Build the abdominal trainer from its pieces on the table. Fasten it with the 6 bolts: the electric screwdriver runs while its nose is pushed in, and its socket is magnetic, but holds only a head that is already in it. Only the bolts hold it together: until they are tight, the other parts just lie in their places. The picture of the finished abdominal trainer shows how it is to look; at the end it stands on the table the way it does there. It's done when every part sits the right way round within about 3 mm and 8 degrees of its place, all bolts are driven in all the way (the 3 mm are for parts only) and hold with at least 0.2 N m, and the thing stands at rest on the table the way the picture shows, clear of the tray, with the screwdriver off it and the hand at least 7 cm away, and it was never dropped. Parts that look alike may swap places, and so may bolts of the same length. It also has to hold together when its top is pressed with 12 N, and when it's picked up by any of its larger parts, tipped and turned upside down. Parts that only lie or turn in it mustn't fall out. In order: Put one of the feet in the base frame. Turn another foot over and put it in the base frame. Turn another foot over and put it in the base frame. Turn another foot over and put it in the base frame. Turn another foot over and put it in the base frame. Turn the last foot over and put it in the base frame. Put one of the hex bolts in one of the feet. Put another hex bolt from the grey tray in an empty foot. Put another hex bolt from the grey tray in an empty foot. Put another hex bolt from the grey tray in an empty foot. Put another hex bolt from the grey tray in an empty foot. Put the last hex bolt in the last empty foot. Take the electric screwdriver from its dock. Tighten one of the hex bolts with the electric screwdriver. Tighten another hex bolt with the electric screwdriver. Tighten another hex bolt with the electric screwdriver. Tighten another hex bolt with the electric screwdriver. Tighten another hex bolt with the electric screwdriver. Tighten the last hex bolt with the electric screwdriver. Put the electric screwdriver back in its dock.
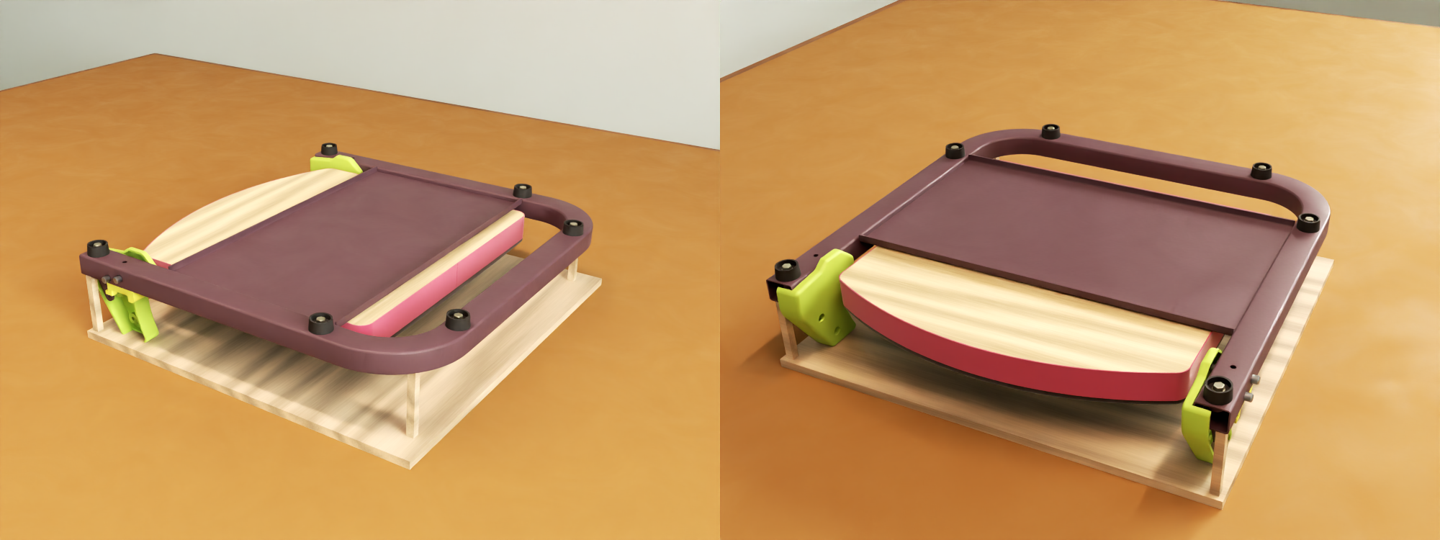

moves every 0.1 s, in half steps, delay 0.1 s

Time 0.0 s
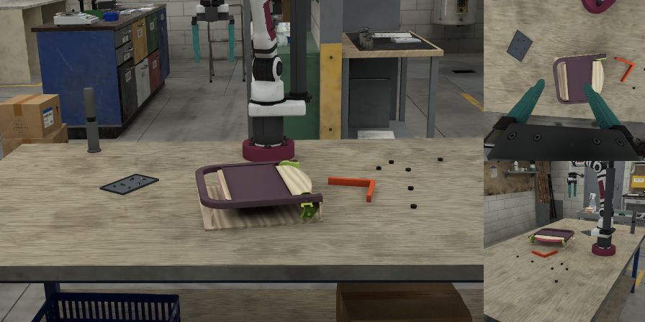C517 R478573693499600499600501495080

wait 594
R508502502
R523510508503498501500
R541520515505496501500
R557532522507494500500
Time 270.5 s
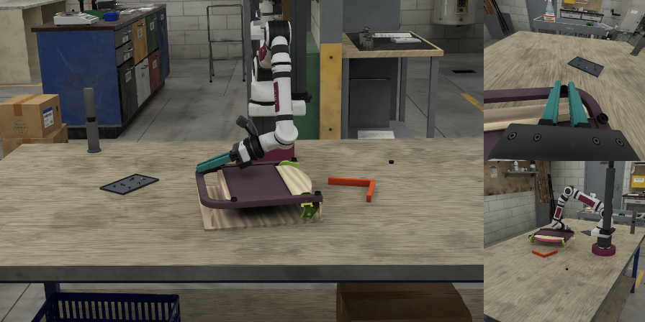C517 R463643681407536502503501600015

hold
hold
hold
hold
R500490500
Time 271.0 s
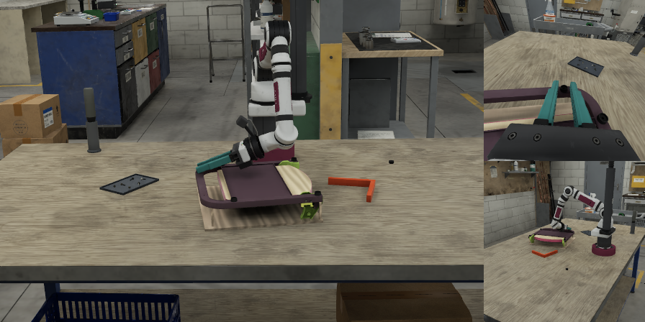C517 R463643681407536502503501600023

R503478501
R512470505498502497500
R524468509494506494500
R544470520490510490500
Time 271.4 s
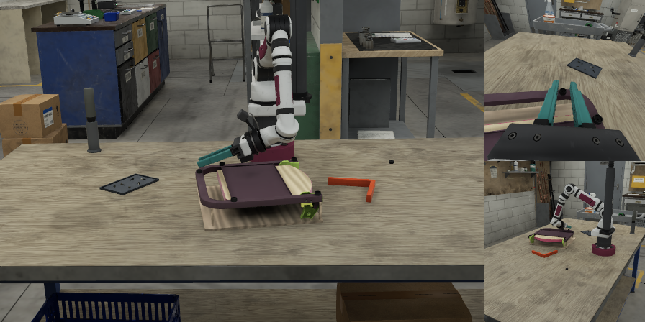C517 R464638682407537503504502600023

R566476533485516483500
R582488545482520478500
R591498553481522476500
R599502556480524474500
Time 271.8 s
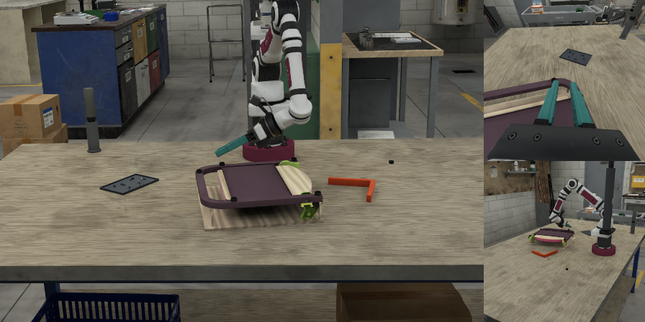C517 R479634689413549507515513598023

R604504551480524474500
R605508550479524473500
R604510548479524473507
R603510546479524473500
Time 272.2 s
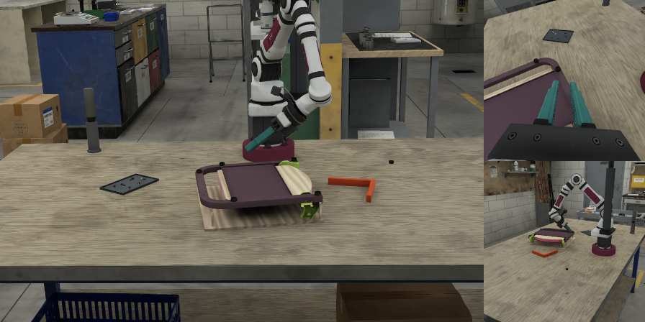C517 R501635699425565510533523592023

R602512545480524474500
R599514547480524474500
R597514548479524473500
R598512549481524472500
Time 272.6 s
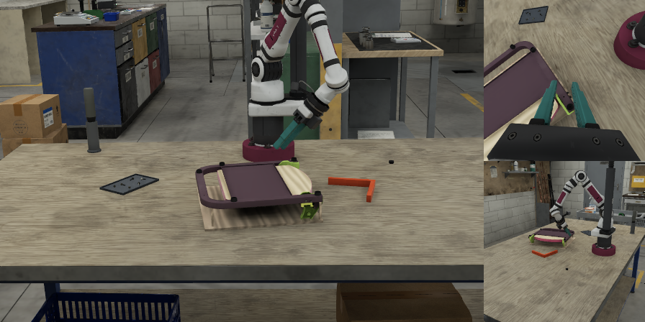C517 R522638709438578510551530581030

R600512548481524472500
R602514547481524472500
R602516545479524473500
R602516545479524473500
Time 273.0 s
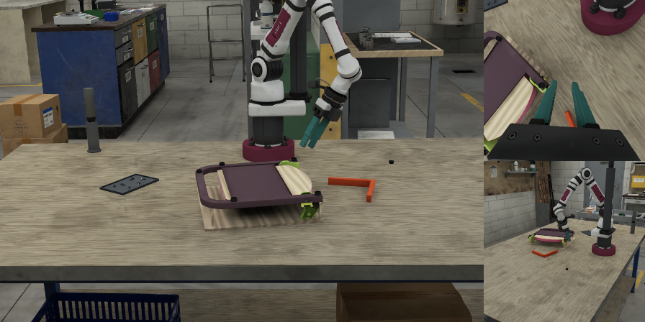C517 R543640718455589505568531567030

R603516546481522472500
R606518552481522472500
R607522553480524470500
R607522549480524470500
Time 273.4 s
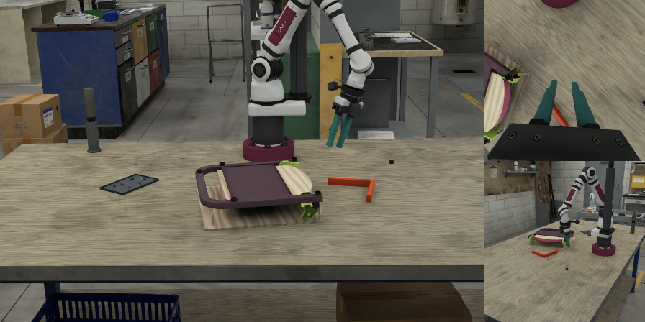C517 R565644727471596496582527551030

R606522543481522472500
R600520541482520473500
R594518542482520473500
R587518542483520475500
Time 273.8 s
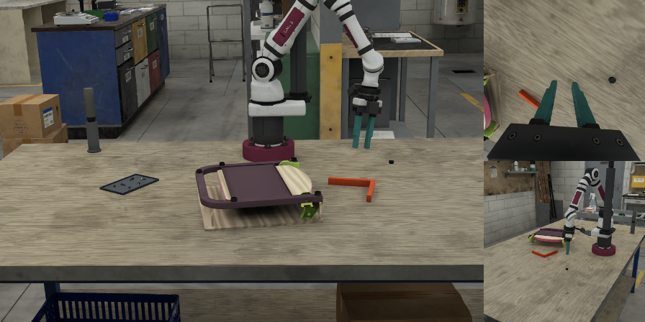C517 R586648736487598484592518534030

R580522539484518477500
R571524535485514479500
R563526533489512481500
R552526525491510484500
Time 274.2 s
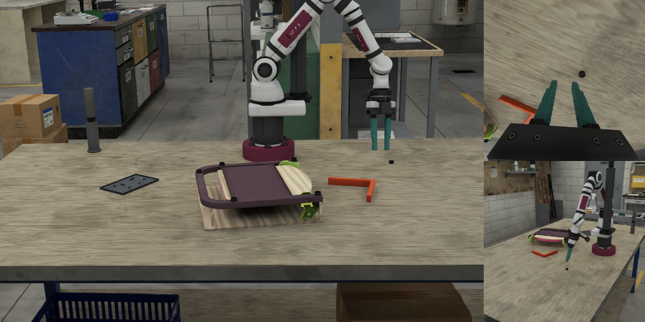C517 R602652743498596473597508521030

R542528517493508488500
R527528510495506491500
R515528505
R505518501
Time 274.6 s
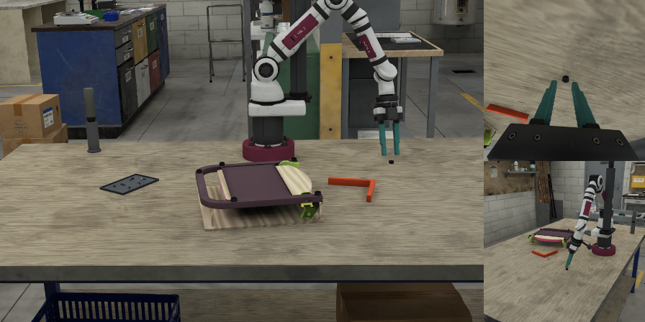C517 R609658746503595468599502515030

hold
hold
R500500500
hold
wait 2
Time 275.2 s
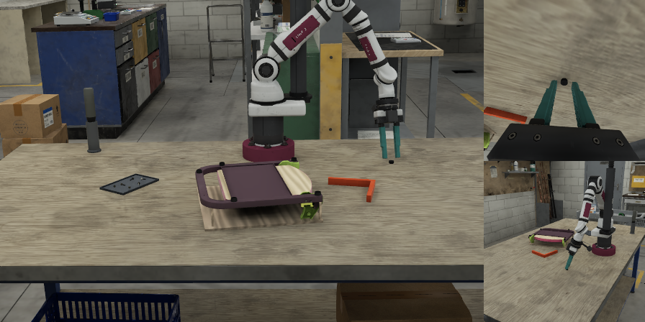C517 R609659746504595469599501515030

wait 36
R500504500
R499506503
R499506503
R500506500
R500508500
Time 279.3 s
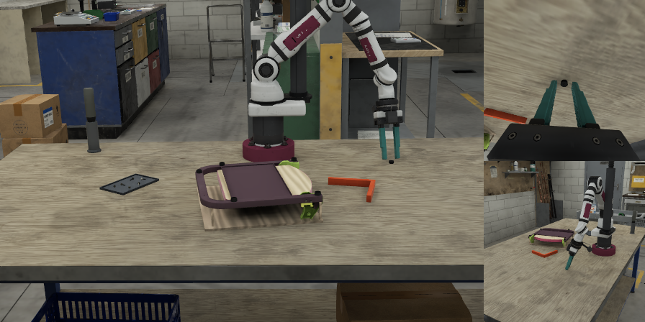C517 R609660747504595469599501515030

R500508500
R498506501
R498504501
R497504499
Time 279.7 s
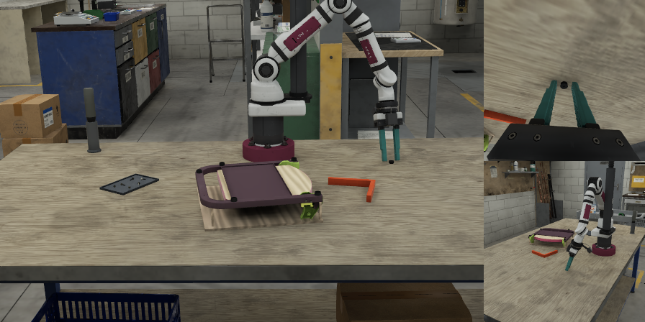C517 R609662747504595469599501515030

R499504498
R500504500
hold
R500500500
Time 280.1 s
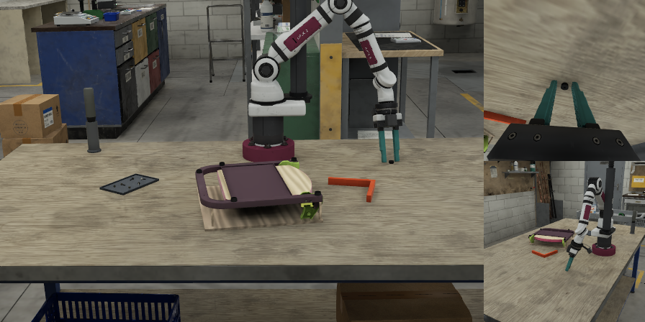C517 R609662747504595468599501515030

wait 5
R500500500500500500483
hold
hold
hold
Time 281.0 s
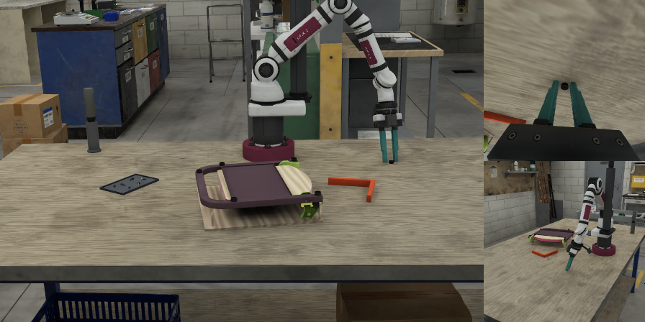C517 R609662747504595469599501515016

hold
hold
R500500500500500500497
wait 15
R500498500
R500494500
R500490500504502500500
R501492502509504499500
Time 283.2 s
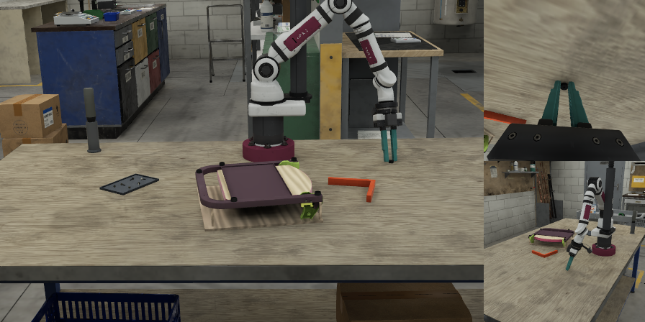C517 R609662747504595469599501515015

R501494502515506498500
R500496500523506496500
R500498500528508496500
R500498500528510496500
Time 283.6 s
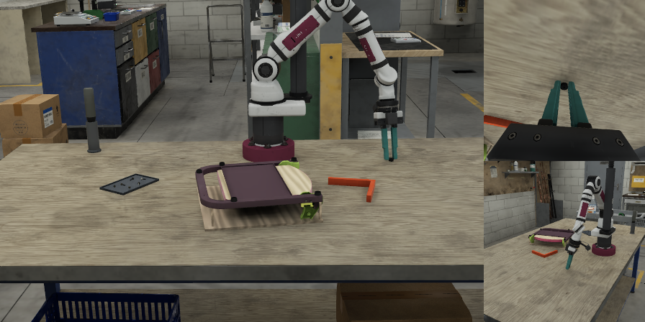C517 R609660747504598479599498512015

R498498501530510496500
R499498503530510496500
R499500503532510495500
R499502503535512496500
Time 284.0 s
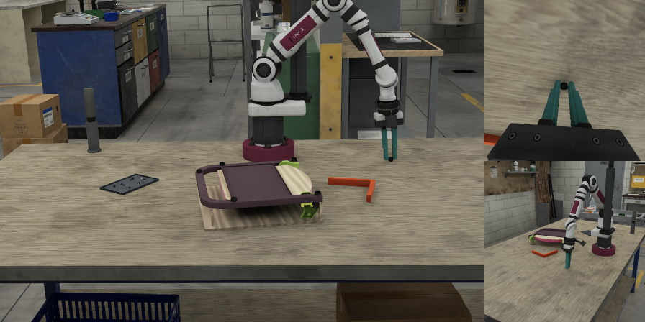C517 R609660748506600499600494503015

R499500503536512495500
R502498503538512494500
R502496503538512494500
R503496501538512494500
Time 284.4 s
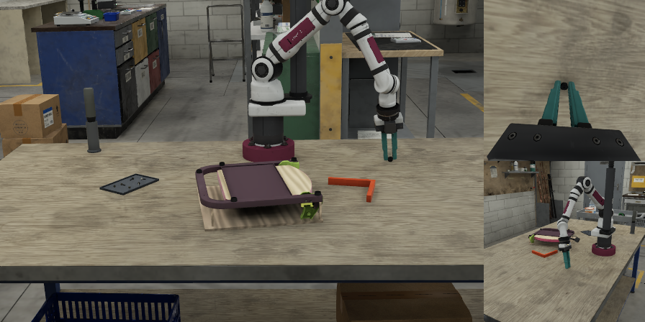C517 R609661749511597524599491493015

R501496502535512493500
R503496501535512493500
R503498501536512495500
R502498499538512494500
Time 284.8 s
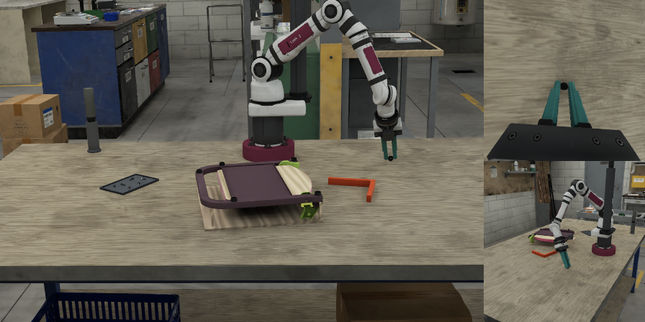C517 R609660750518587547598489481015

R500496500538512494500
R502496499536512495500
R502496499536512495500
R502496499536512495500
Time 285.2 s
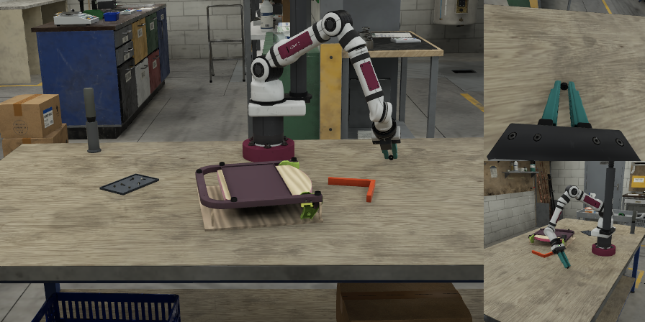C517 R610659750526570566595492470015

R501496497535512496500
R499498498530512496500
R499500498528510496500
R499502498523508496500
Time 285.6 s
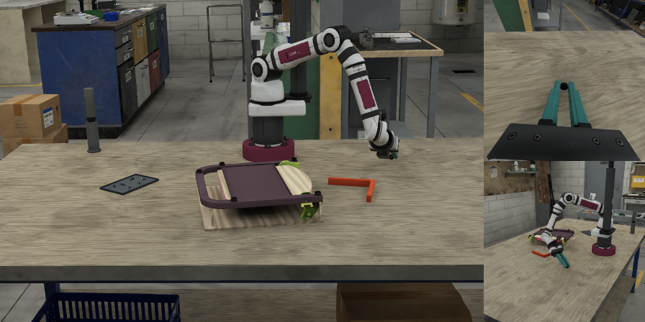C517 R610658750534551579592498461015

R500504496517506497500
R501508497512504497500
R501508497508502498500
R500504500503502501500
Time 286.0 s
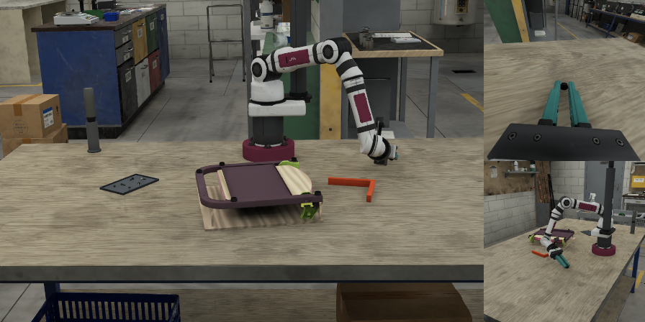C517 R610658750539540583590501457015

hold
hold
hold
hold
R500504500
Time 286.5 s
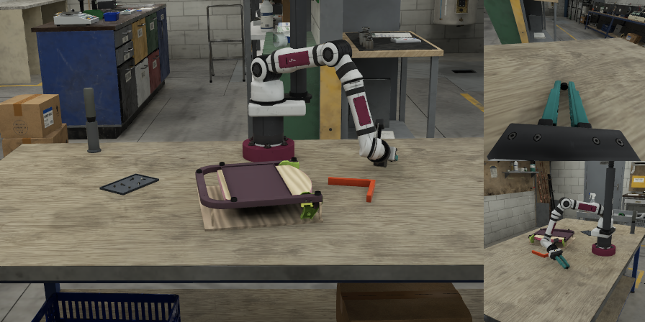C517 R610659750540539583590502456015

R501506502
R501506502
R500504500
R500504500
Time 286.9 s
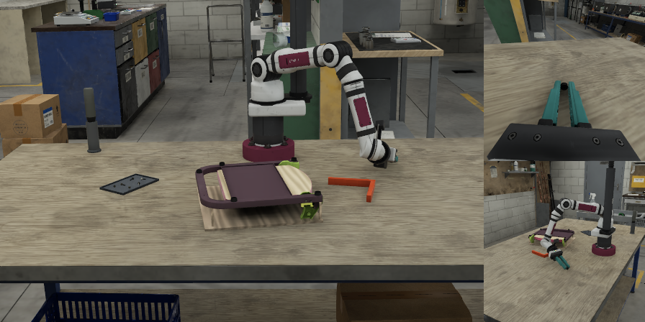C517 R610660750540539583590502456015

R500504500
R500504500
R500500500
hold
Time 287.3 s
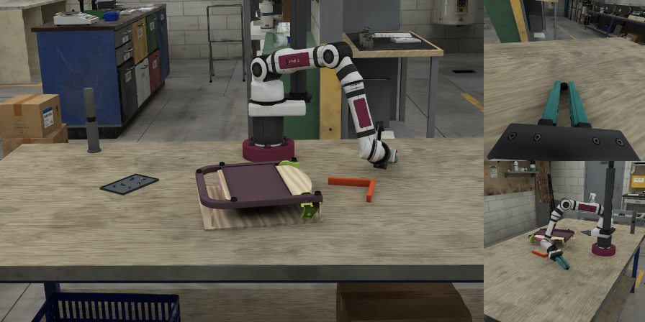C517 R610660750540538583590502456015

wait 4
R500500500500500500506
hold
hold
hold
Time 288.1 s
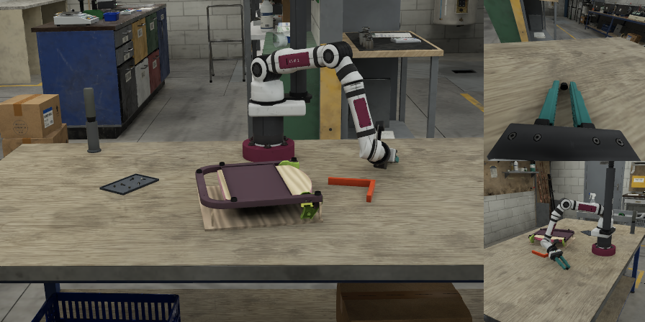C517 R610660750540539583590502456021

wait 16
R500500500500500500509
R500492500
R500482500
R500476500497500502500
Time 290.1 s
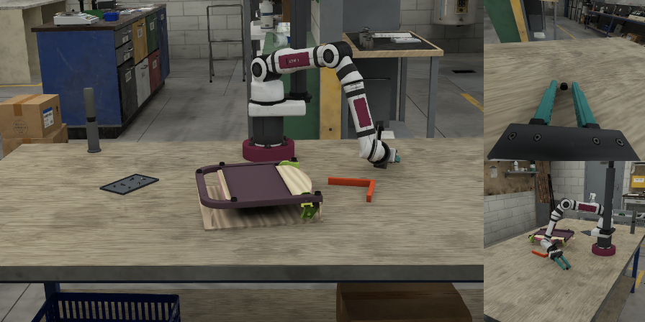C517 R610660750540539583590502456030

R503476501491500505500
R503480501482500508500
R501486502475498512500
R500492504471498514500
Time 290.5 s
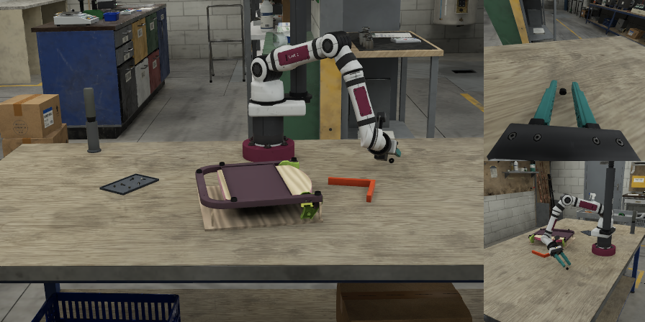C517 R611655750539546580590502456030

R500496504468500516500
R502498503466500517500
R501498502466498517500
R501500502465498516500
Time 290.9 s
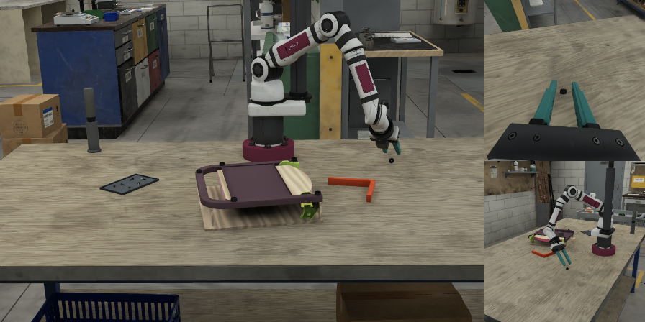C517 R611654750532567568590502456030

R501500502465500516500
R501500502464500518500
R501500502464500518500
R503500501466500517500
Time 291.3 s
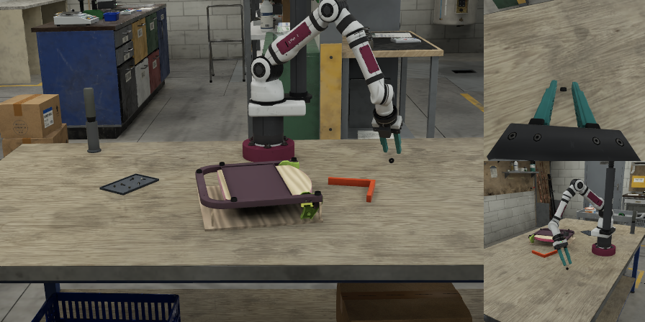C517 R610655750522585549590502456030

R502502499466500517500
R501504497465500516500
R499502498465500516500
R498500501466500517500
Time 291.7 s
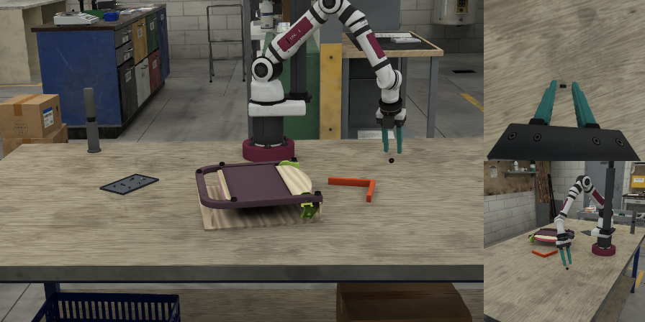C517 R610655749511596526589502455030

R498500501466500517500
R497500499466500517500
R497502499465500516500
R499502498465500516500
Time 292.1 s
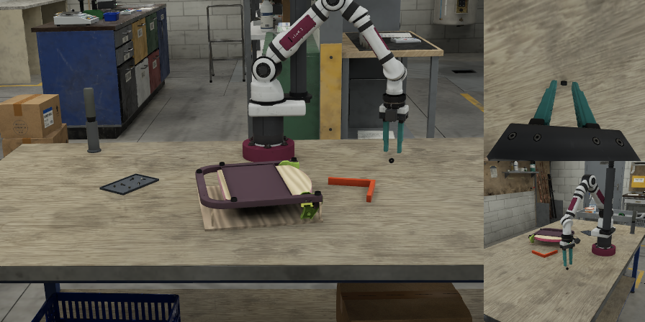C517 R610655749499600502589502455030

R500504500467502515500
R499504498470502515500
R499504498471500514500
R501506497477500511500
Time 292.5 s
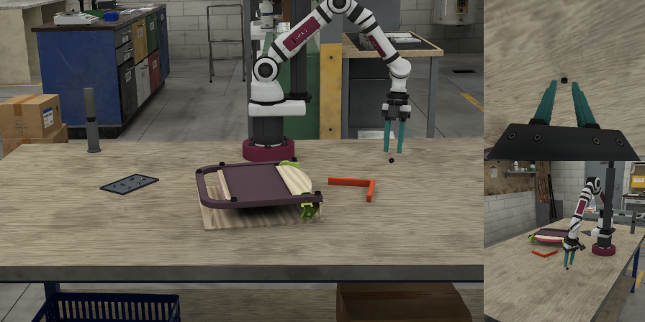C517 R609655748487597479589502454030

R500508500479500508500
R500512500485500506500
R500516500489500504500
R500512500
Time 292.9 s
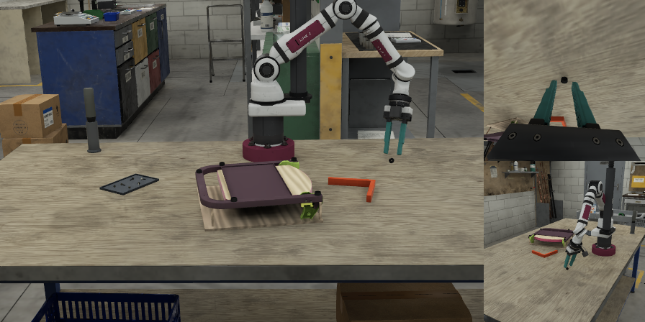C517 R609657748481592465589501454030

R500504500498498501500
hold
R498500501500500500500
hold
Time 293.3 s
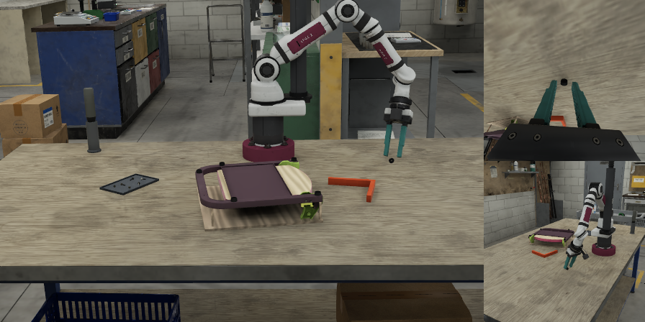C517 R609658748480590462589501455030

R500500500
hold
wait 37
R501504502500498500500
R501506502
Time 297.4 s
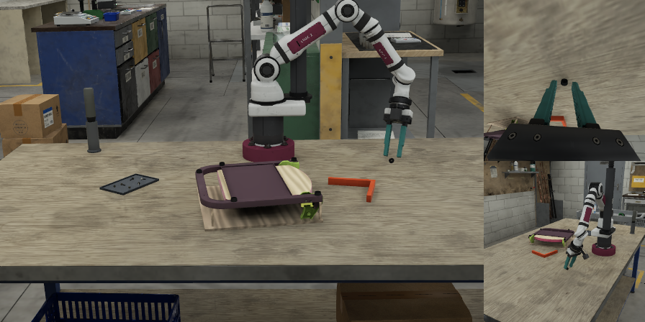C517 R609658748480590462589501454030

R501508502500496500500
R500506500
R500506500
R500508500
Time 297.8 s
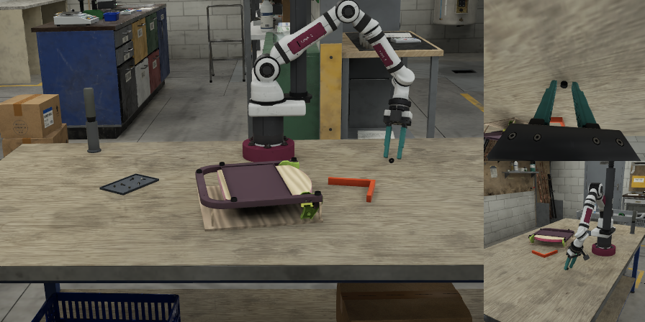C517 R609660748481590462590501456030

R502510499
R502508499
R500506500
hold
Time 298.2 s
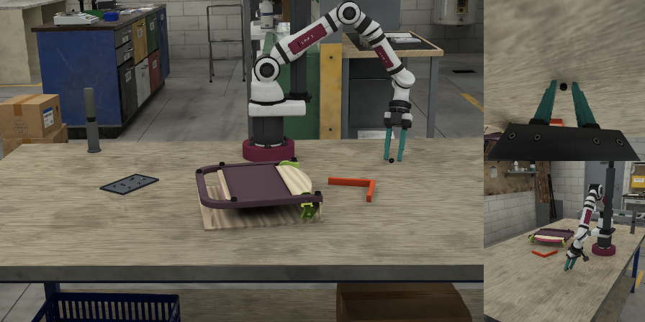C517 R610661748481590462590501456030

R499504503
R501504502
R500504500
R500500500
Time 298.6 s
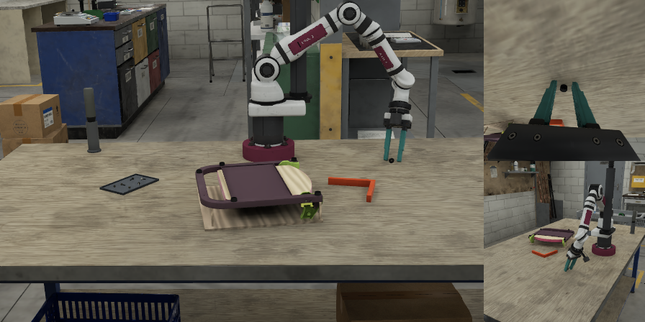C517 R609662748481590462590501456030

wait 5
R500500500500500500482
hold
hold
hold
hold
